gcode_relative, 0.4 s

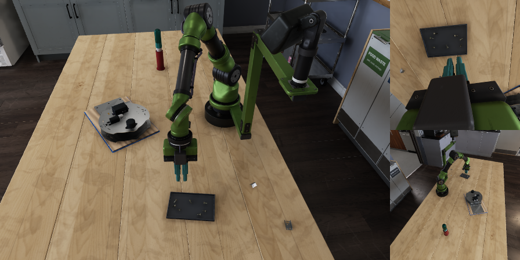R 222 405 104, 2 15 -99, 99 -10 0, 10. Camera 250 957 765, -9 -75 -65, -99 13 0

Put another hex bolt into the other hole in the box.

G91 G1 X-17.0 Y24.8 Z-43.3 A0.6 B-0.1 C14.3 S10.0
